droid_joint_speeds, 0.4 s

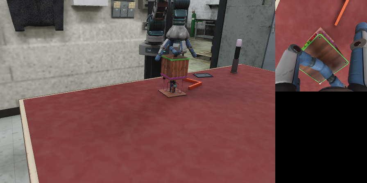R joints -12 -12 42 66 0 72 -15, 668 232 953, 1 0 -100, 79 62 1, 0, tips 0 -6 127, 113 0 147, 0 7 127, -105 0 152. Torso joints 586. Base. Camera 1744 328 1169, -90 -25 -36, -27 96 2

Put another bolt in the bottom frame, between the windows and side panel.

[0.00, 0.00, 0.00, 0.00, 0.00, 0.00, 0.00, 0.94, 0.000, -0.023, 0.002, 0.009, 0.000, -0.006, 0.000, 0.024, 0.002, -0.018, 0.000, -0.011, 0.000, 0.000, 0.000, 0.000]
